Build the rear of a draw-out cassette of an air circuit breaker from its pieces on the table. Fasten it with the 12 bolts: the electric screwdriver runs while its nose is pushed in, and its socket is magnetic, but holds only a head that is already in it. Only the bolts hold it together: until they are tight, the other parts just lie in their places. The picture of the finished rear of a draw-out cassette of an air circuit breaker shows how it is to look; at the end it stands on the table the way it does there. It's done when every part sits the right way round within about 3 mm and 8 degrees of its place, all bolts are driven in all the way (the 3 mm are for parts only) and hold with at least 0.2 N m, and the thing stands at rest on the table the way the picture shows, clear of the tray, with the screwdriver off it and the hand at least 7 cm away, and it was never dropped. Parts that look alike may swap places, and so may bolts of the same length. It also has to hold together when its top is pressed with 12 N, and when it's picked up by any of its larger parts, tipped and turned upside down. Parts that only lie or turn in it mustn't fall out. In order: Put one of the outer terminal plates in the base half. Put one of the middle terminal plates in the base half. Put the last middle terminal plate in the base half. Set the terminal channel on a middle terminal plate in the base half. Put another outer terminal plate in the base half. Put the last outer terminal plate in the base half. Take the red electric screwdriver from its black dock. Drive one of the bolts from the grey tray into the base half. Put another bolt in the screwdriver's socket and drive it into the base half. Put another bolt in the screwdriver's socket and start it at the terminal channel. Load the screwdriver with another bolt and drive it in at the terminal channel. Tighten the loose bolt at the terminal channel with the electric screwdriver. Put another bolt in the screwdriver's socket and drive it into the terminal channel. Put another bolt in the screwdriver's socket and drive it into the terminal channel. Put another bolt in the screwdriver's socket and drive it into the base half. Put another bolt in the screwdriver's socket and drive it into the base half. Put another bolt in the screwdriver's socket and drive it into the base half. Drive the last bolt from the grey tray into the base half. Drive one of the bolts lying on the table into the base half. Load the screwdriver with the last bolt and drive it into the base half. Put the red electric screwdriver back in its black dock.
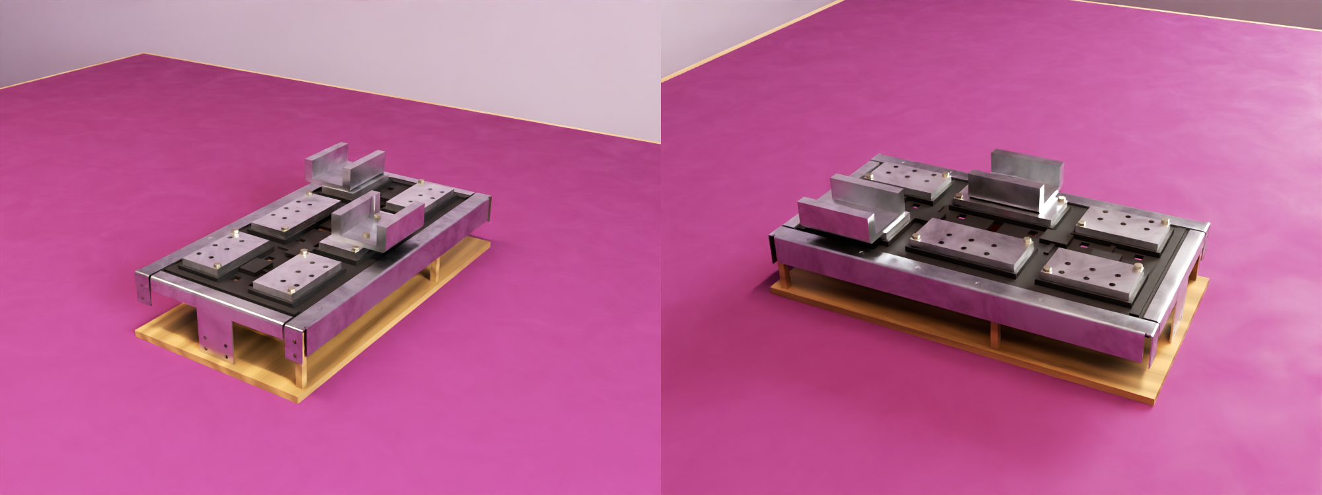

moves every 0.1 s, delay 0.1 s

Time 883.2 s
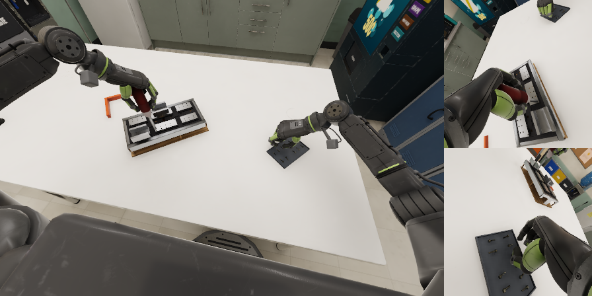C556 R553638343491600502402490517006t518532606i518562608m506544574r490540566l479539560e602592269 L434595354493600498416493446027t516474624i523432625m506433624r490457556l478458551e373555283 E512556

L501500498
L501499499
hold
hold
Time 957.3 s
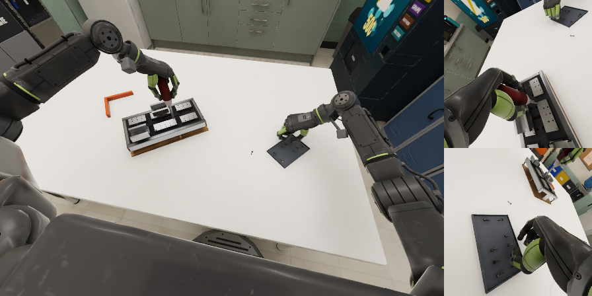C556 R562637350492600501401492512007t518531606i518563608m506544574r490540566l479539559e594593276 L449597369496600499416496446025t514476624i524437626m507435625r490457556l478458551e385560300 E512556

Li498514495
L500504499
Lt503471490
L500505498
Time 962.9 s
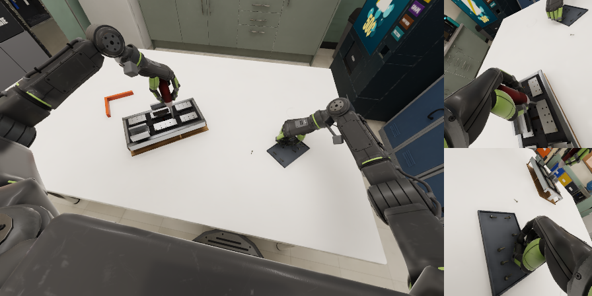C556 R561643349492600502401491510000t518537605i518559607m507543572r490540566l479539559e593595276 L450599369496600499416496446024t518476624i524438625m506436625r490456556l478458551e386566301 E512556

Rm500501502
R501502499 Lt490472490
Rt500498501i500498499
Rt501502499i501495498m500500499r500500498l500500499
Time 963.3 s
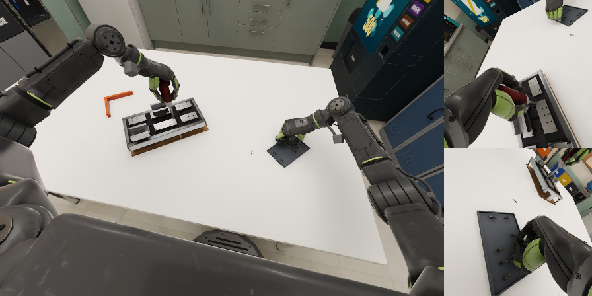C556 R561642349492600502401492509003t517534606i518561609m507543574r490540566l479539560e593595276 L450599369496600498416496446024t518476624i524438625m506436625r490456556l478458551e387566301 E512556

Rt501505497i502493496m500500497r500500497l500500497
Rt501505498i501494497 Lt490472490
Rm500500497r500500497l501500497
Rt500502500i500498500m500500497r500500497l501501497 Lt489471490
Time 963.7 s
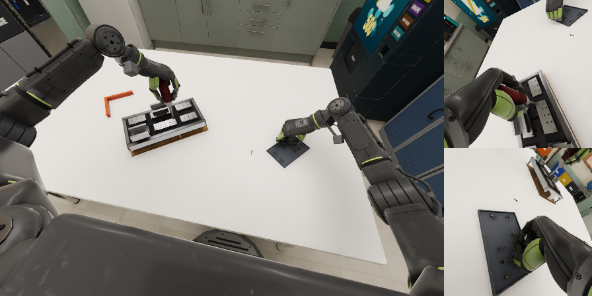C556 R561643349492600501401492510000t518538604i519555605m507543572r490540564l479539557e593595276 L449599369496600498416496446024t517476624i524439625m506436625r489456556l478458551e386566300 E512556

Rt500502500i500498500m500500497
Rt500502500i500497500m500500497r500500497l500500498 Li498511496
Rt500503500m500500497r500500497l500500498
Ri500497499m500500497l500500498
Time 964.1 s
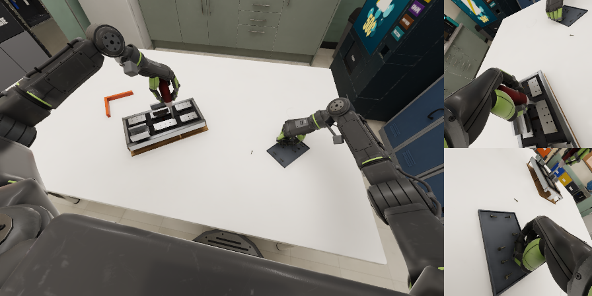C556 R561643349492600501401492510000t518539604i519553606m507543568r490540561l479540554e593595276 L450599369496600498416496446024t516476624i524439625m506436625r489456556l478458551e386566301 E512556

Rm500500497r500501498l500501498
Rt500498502i500501501m500501498
Rt500499501i500500501m500500502r500501501l500500502
Rt500501500i500498499
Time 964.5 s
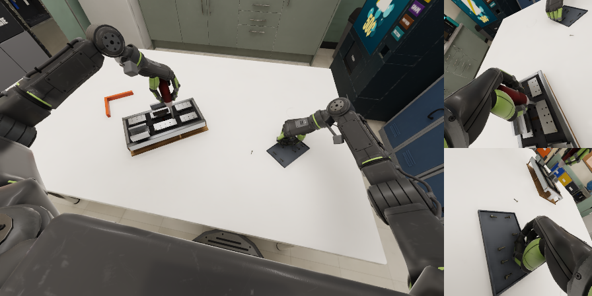C556 R561643349492600501401491510000t518540604i519553606m507544565r490541558l479540552e593595276 L450599369496600498416496446024t516476624i524439625m506436625r489456556l478458551e386566301 E512556

Rt500502500
R500502500t500503499i500497498m500501500l500501500
Rt501504499i501496498m500501498r499501499l500501499 Lm500512496
Rr499501498l500501498
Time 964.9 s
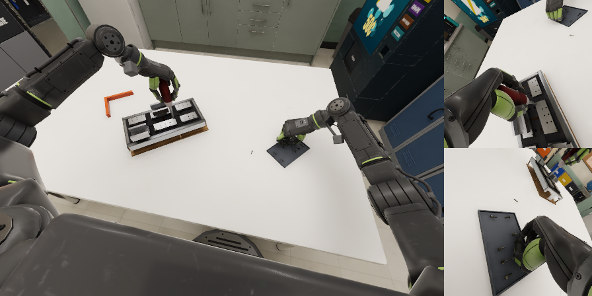C556 R561643349492600502401491510000t518540605i519553606m507543567r490541559l479540554e593595276 L450599369496600498416496446024t516476624i524439625m506436625r489456556l478458551e386566301 E512556

Rm500501497
R500502499t500501500i500498499m500500499
Rm500500501r500500501l500500501
hold
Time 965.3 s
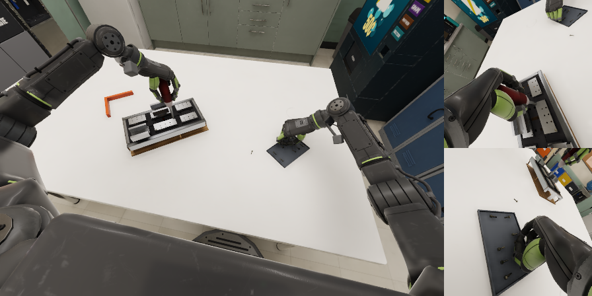C556 R561643349492600502401491510000t518540604i519553606m507545564r490542558l478541552e593595276 L450599369496600498416496446024t516476624i524439625m506436625r489456556l478458551e386566301 E512556

Rm499499502
Rr500500501l501499501
hold
Rm500500501e493507500 Li498510497
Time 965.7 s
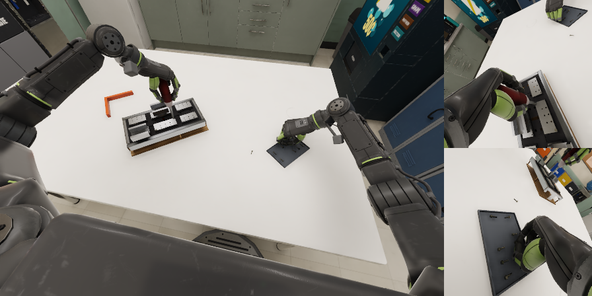C556 R561643349491600502401491510000t518540604i519553606m506544566r490542559l478541554e593595276 L450599369496600498416496446024t516476624i524439625m506436625r489456556l478458551e386566301 E512556

R501501499
R501499499
R500495499
R500491499
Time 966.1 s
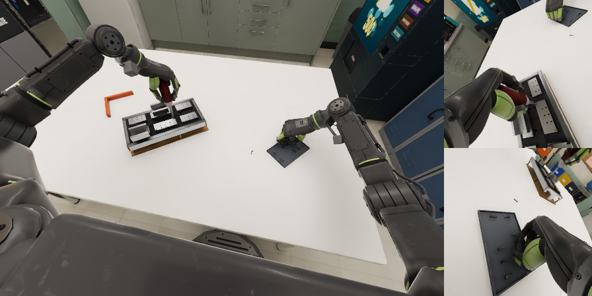C556 R561643349492600501401491510000t518540604i519553606m506544567r490542559l479540554e592596276 L450599369496600498416496446024t516476624i525439625m506436625r489456556l478458551e386566301 E512556

R500489499
R500491499t500502500i500497499m500501499r500500499l500500499
R500495500t501503499i501496498m500501498r500500498l500501498
Rm500501497
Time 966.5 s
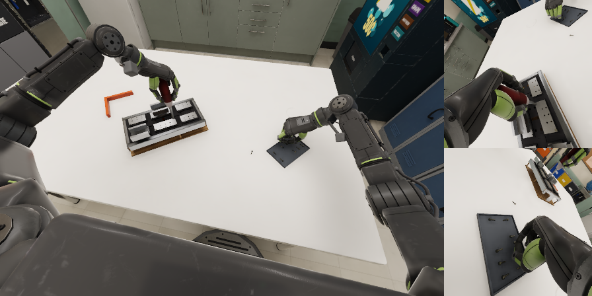C556 R561639348492600502401492510000t518540605i519553607m506544567r490542559l479540554e592596276 L450599369496600498416496446024t516476624i525439625m506436625r489456556l478458551e386566301 E512556

Ri501496498r500501498l500501498
Rm500500498r500501498
hold
Rt500504499
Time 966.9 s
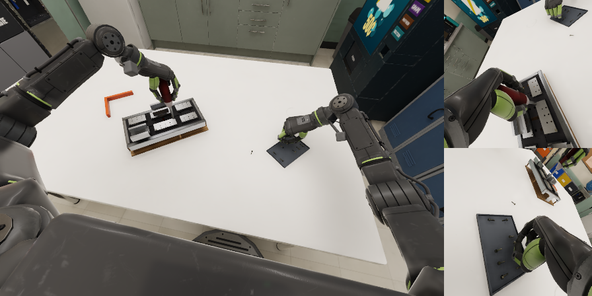C556 R561639349492600501401492510000t518540605i520553607m506545563r490543556l478542551e592595276 L450599369496600498416496446024t516476624i525439625m506436625r489456556l478458551e386566301 E512556

hold
Rt500504498
hold
hold
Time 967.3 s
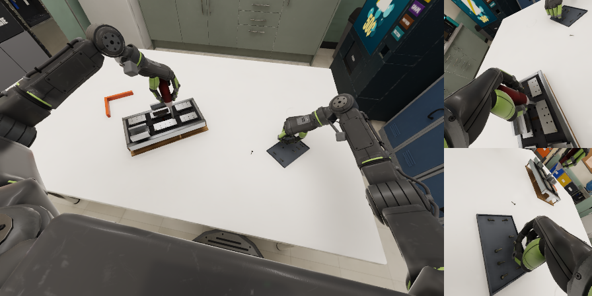C556 R561639349492600502401492510000t518540606i519553607m506545563r490543556l478542551e592595276 L450599369496600498416496446024t516476624i525439625m506436625r489456556l478458551e386566301 E512556

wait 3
Lt491472490
L499503499t491475492i498508497m500510496
L500500499t495479494i498506498m500509497
L500500499t496490498i499503499m500504499
L500501499t500501500i500499500m500499500r500500501
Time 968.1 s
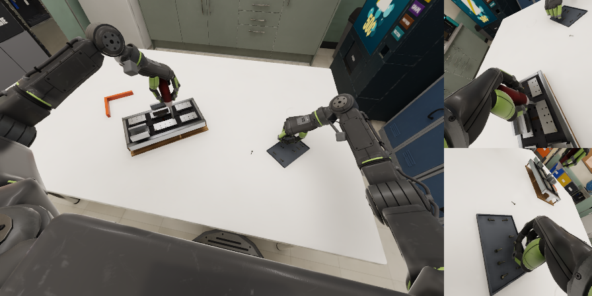C556 R561639349492600501401492510000t518540606i519553607m506545563r490543556l478542551e592595276 L450598369496600498416495446024t516477624i524439625m506435625r489456556l478458551e386565300 E512556

Lt500502500i500498500m500497500r500500501
Lt499504500i500496500m500495500r500499500
Lt498504500i500489500m500494500r500501502l500501501
Lt498503500r501504505l501502505
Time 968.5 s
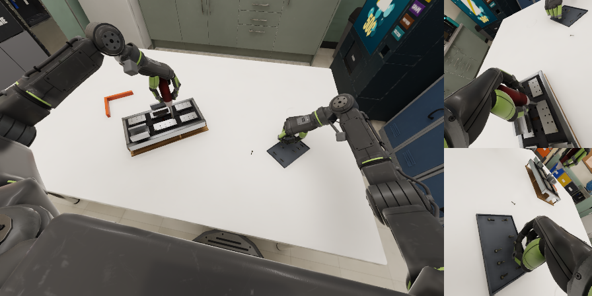C556 R561639348492600501401492510000t518540606i519553607m506545563r490543556l478542551e593595275 L450598369496600498416496446030t517480624i525437625m506433625r489456557l478458551e386565300 E512556

Lt498501500i499494500r501503506l500502504
Lt498500500r501503510l501502504
L499502499t498499500r500502509l500501505
L498502499500500501500r500502509
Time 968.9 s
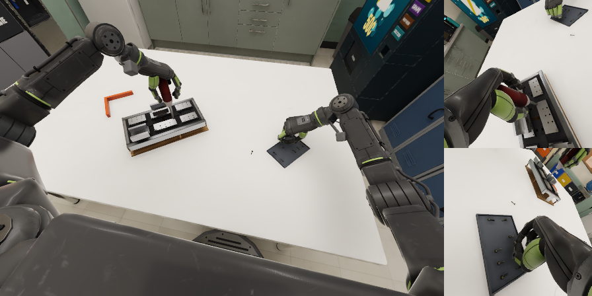C556 R561639348492600501401492510000t518540606i519553607m506545563r490543556l478542551e593596275 L450598369496600499416496446040t515483624i524428626m506428625r490459562l478460555e386565300 E512556

L498502499
L498502499500500502500t500499500r500500504
L498502499t500498500r500500501
Lr500499499
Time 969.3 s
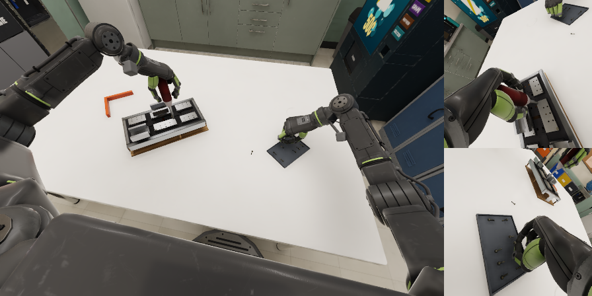C556 R561639348492600501401492510000t518540606i519553607m506545563r490543556l478542551e593596275 L449598369494600499416495446039t514482624i524428626m506428625r490461570l478461559e386565300 E512556

Lt501499500i500503500m500502500r500499496
Lt501500500i500505500m500504500r500499496
Li500505500m500504500
Li500505500m500504500r500500498
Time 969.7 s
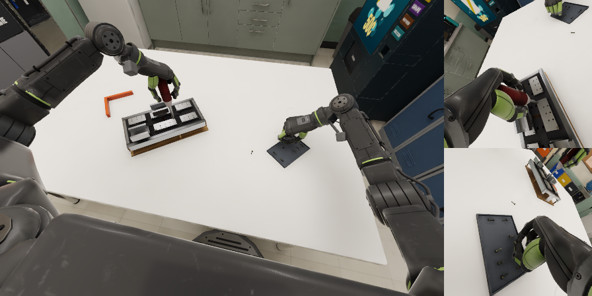C556 R561639348492600501401492510000t518540606i519553607m506545563r490543556l478542551e593595275 L449598369494600499416494446036t515481624i524430626m506430625r490460568l478461559e386565300 E512556

Li500506500m500504500
Li500506500m500504500
Lt500497500i500502499m500501500
Lt501490499i499504499m500503499r500500498l501500499
Lt501484497i499506497m500505497r500500497l501500497
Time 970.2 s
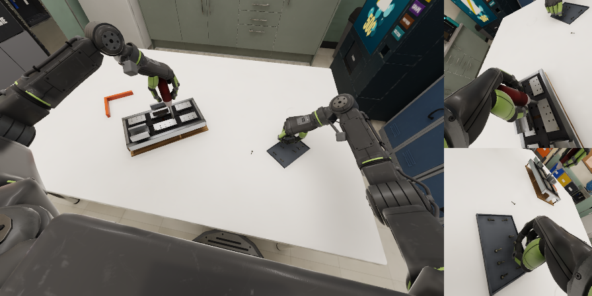C556 R561639348492600501401492510000t518540606i519553607m506545563r490543556l478542551e593595275 L449598369494600500416495446031t515481624i524435626m506434625r490460566l478461559e386565300 E512556

Lt501484496i499509497m500508496
Lm499507497r500500497
Lt500487497r500500497l501499497
hold
Lr500500497
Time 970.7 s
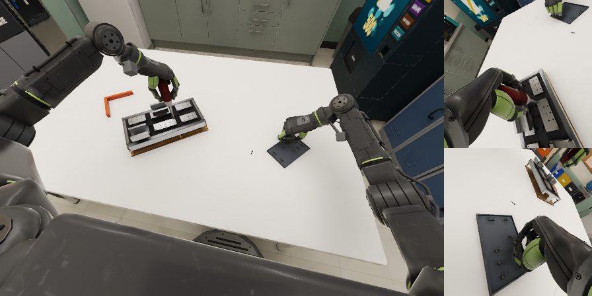C556 R561639348492600501401492510000t518540606i519553607m506545563r490543556l478542551e593596275 L449598369494600499416495446027t516477624i524435625m506434624r490460563l479461556e386565300 E512556

Lr500500497l500500498
Ll500500498
Lr500500497l500500498
Ll500499498
Lr500499497
hold
Ll500499499
Lr500499498
